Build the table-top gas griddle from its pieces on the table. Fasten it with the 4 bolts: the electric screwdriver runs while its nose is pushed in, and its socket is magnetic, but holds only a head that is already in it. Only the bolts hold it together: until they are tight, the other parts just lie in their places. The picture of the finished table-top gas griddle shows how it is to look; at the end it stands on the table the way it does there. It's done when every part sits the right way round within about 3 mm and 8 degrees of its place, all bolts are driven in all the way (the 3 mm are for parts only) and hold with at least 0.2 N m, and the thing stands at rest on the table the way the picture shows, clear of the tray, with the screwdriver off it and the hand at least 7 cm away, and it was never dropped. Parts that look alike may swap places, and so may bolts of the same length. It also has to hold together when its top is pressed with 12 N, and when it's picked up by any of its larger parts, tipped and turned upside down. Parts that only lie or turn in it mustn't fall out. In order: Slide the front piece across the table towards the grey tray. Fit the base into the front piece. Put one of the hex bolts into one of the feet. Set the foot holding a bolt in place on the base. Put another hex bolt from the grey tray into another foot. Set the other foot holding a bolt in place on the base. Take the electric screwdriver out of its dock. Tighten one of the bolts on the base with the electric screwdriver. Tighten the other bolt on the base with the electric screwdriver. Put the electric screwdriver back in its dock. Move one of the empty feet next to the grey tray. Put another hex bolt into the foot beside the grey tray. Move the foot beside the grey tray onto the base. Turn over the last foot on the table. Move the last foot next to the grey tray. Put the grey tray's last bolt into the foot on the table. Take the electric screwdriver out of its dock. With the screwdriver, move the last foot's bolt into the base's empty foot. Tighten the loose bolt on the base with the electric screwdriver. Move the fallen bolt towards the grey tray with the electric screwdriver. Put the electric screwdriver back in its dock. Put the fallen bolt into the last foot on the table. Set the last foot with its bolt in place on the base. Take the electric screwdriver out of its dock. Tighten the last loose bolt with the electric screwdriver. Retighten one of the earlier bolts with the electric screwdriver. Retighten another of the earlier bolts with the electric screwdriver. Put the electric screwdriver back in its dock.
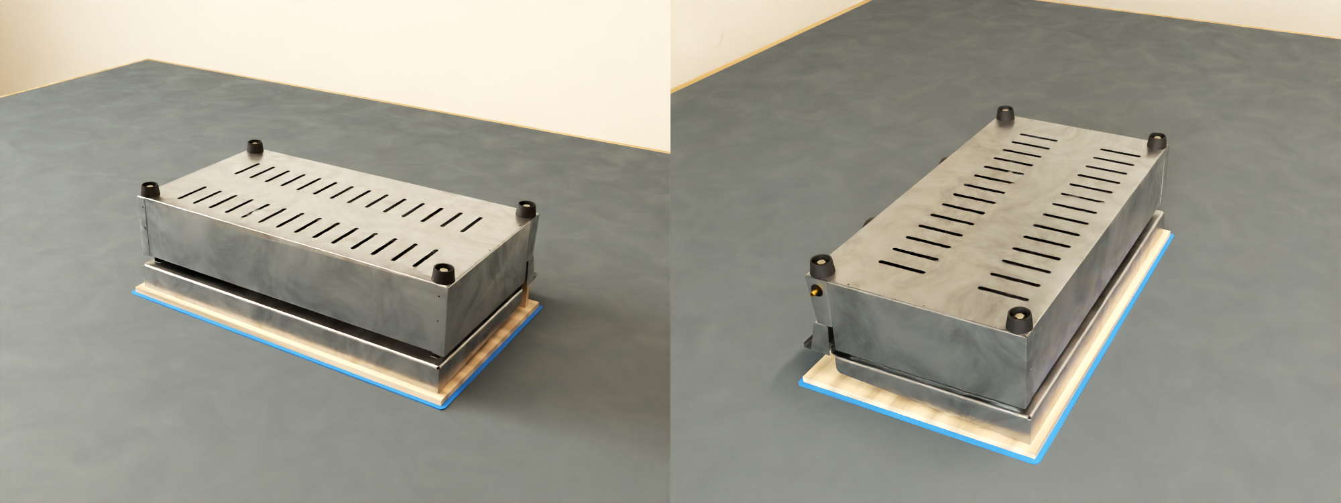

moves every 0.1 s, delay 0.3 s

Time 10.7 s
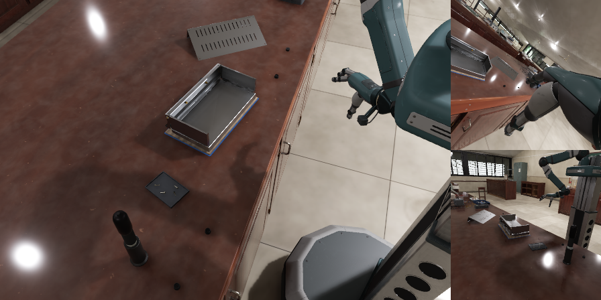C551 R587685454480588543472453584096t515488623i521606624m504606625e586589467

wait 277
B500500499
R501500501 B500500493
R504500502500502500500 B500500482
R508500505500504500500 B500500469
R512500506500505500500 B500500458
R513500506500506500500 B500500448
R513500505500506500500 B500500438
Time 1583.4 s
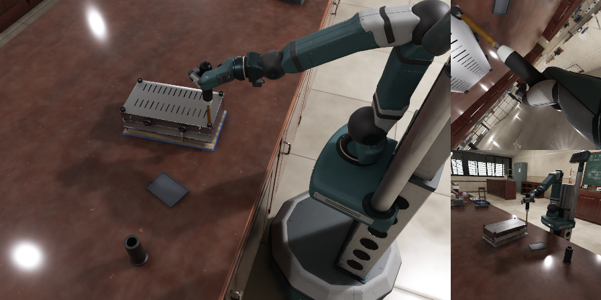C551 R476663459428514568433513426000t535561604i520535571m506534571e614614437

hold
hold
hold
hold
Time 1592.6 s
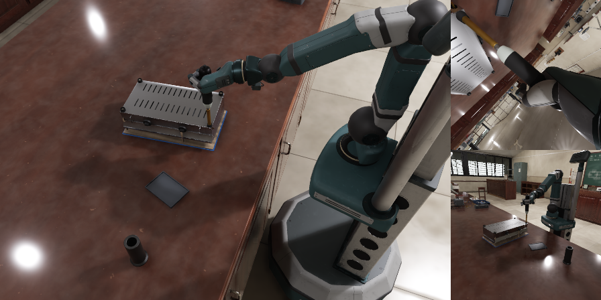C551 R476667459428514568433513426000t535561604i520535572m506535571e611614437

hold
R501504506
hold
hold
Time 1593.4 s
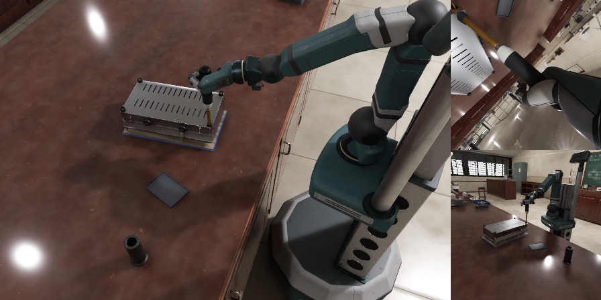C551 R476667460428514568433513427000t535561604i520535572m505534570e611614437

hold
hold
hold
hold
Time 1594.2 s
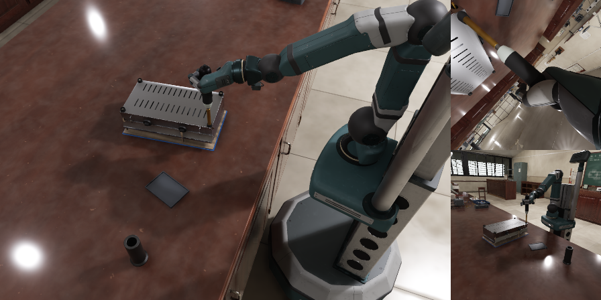C551 R476667460428515568433512427000t535561604i520535572m505534570e611614437

R501501501
R501497500i502511483
R502490500
R501484500
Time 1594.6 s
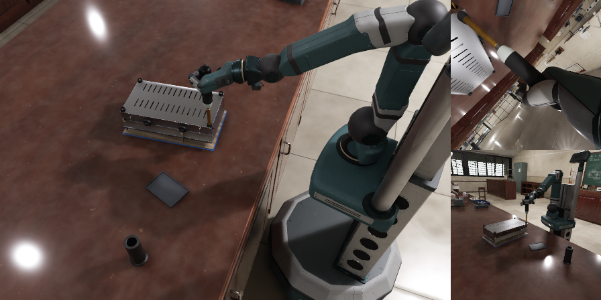C551 R476667460428515568433512427000t535561604i520535572m505534570e612614437

R501478499
R501479499
R501485499
R501493500500500500500
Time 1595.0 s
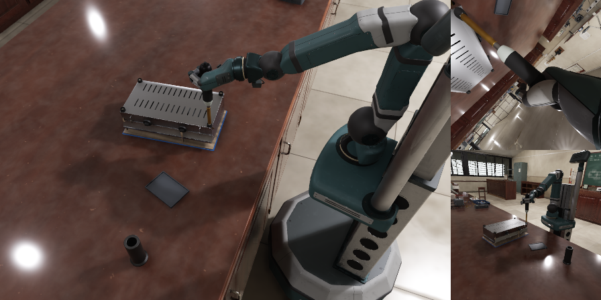C551 R476661460428514568433513427000t535561604i520535571m506534570e614614437

R500499500
hold
hold
hold
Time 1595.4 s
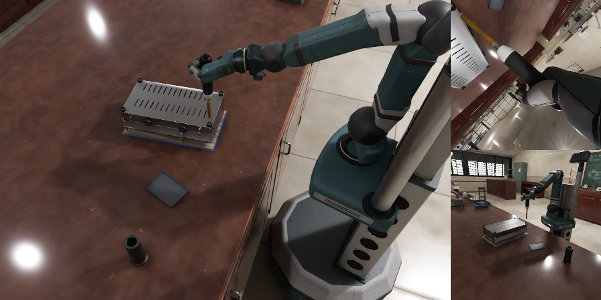C551 R477658460428513568433513427000t535561604i520535571m506534570e616615436

hold
hold
hold
hold
hold
hold
Ri502511484m500510486
hold
hold
hold
hold
hold
hold
hold
hold
hold
Ri501511484
hold
hold
hold
hold
hold
hold
hold
hold
hold
Ri502511484
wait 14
Rm499510487
hold
hold
hold
hold
Rm500510486
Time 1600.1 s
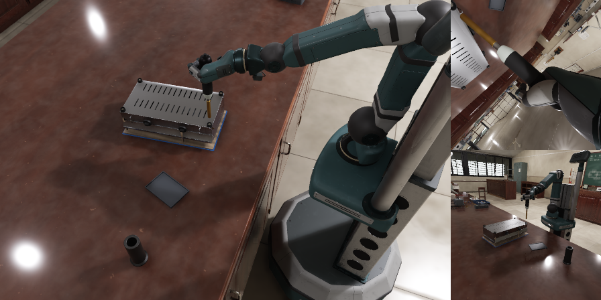C551 R477658460428513568433513427000t535562604i520535571m505534571e616615436

hold
hold
hold
hold
Rm501509486
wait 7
Rm500509486
hold
hold
hold
hold
Rm499509486
hold
hold
R499499500
R491499502
R481500505499501499500
R468500508
R459499510m500509486
R453499511500501500500
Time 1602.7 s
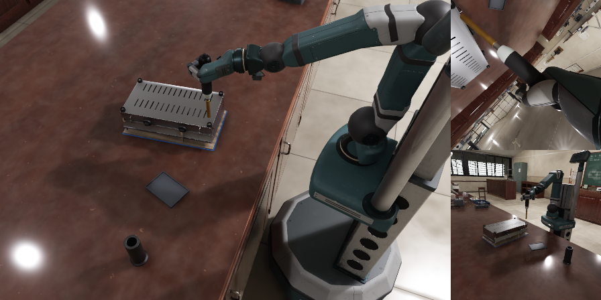C551 R474658460428513568433513427000t535562604i520535571m505534571e612614437

R451499511
R450499511499501500500
R450499512499501500500
R450500512m501509486
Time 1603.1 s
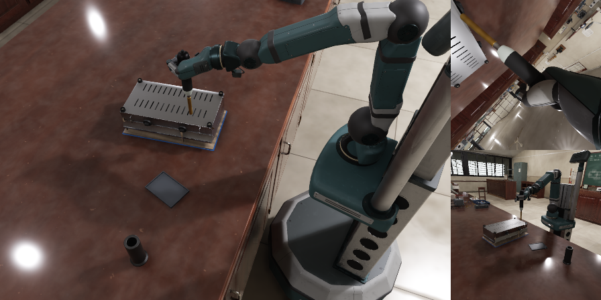C551 R457658465430514570432513428000t535562604i520535571m505534571e593615439

R450499512500501500500
R450499511
R451498511
R451498511
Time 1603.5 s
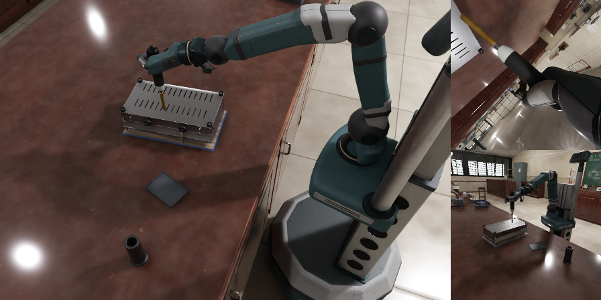C551 R433658471431514571430513430000t535562604i520535571m506534571e574620442

R453499510499500500500
R463505508499500500500
R475511504m500509486
R488513501500500501500
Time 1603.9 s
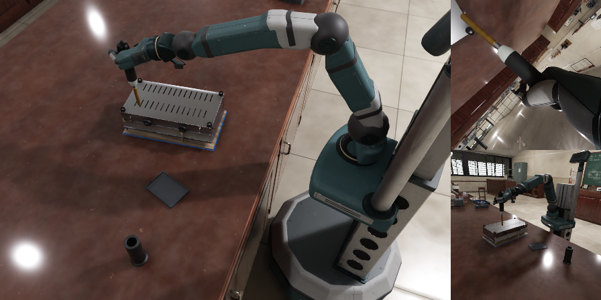C551 R413658477432515572429513430000t535562604i520535571m506534571e555631446

R495512498i501511484
R499508498
hold
hold
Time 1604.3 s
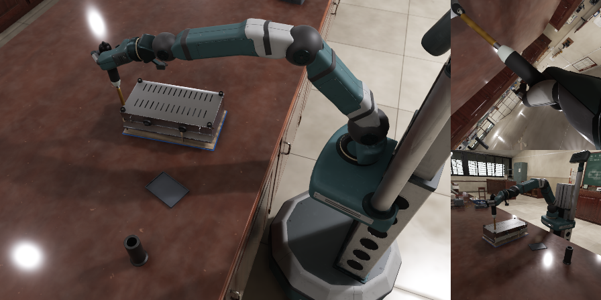C551 R406663479432514572429513431000t535562604i520535571m506534571e548637447

hold
R501499499
Rm499509486
hold
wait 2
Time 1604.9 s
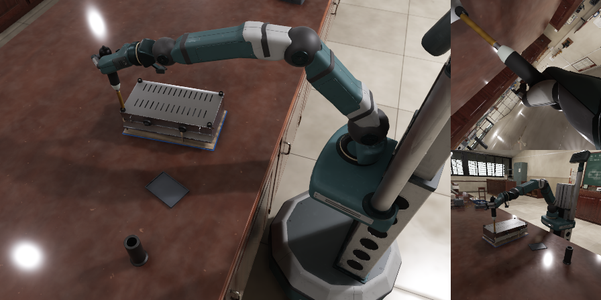C551 R406664478432514572429512431000t535562604i519535571m505534571e548637447

Ri502511484
Rm500509486
hold
hold
Rm501509486
hold
hold
hold
hold
hold
hold
hold
hold
Rm500509486
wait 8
Rm499509486
hold
hold
hold
hold
Rm500509486
hold
hold
hold
hold
Rm501509486
hold
hold
hold
hold
R500499499
R499499498
R498499497
hold
Rm500509486
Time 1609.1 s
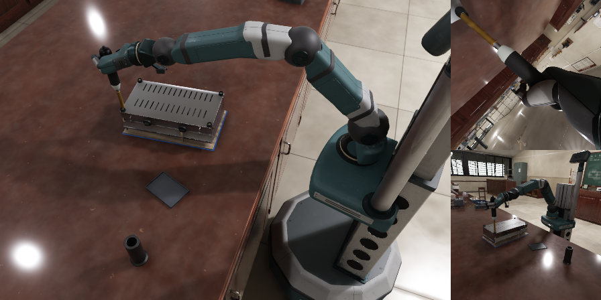C551 R406664478432514572429512430000t535562604i520535571m506534571e548637447

hold
hold
hold
Ri502511484
hold
hold
Rm499509486
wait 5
Rm500509486
hold
hold
hold
hold
R500501499
R500503499m501509486
R500503500
R500502500
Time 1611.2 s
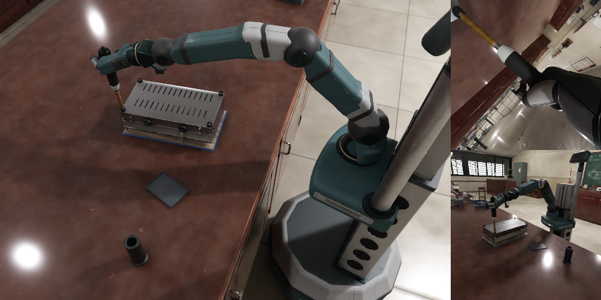C551 R406664478432514572429512430000t535562604i520535571m505534571e547637447

R499501500
R499502500
R499503501
R499503501500500500500
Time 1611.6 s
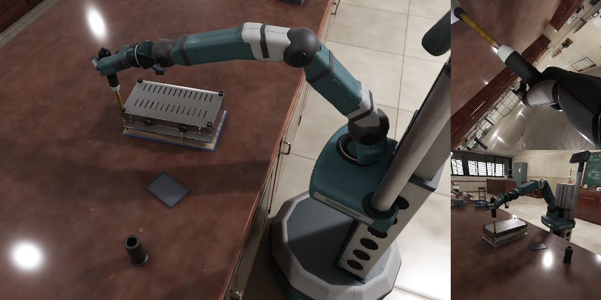C551 R405665478432514572429512430000t535562604i520535571m506534571e547638447

hold
Rm500509486
hold
hold
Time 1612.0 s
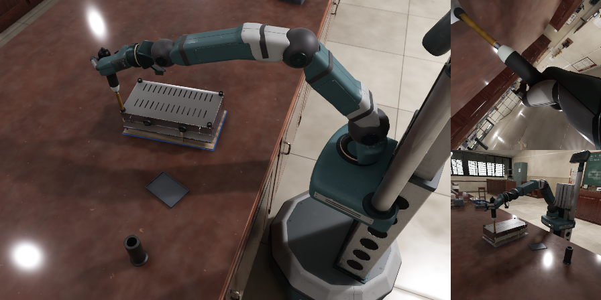C551 R405666478432515572429512430000t535562604i520535571m506534571e547638447

hold
hold
R500503501
R500504501
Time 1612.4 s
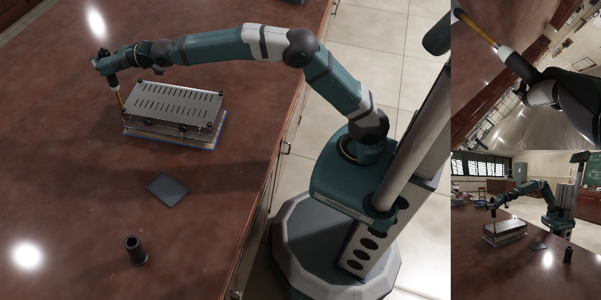C551 R405666478432515572429512430000t535562604i520535571m506534571e547638447

Ri501511484
R499504501m500509486
R499504501
hold
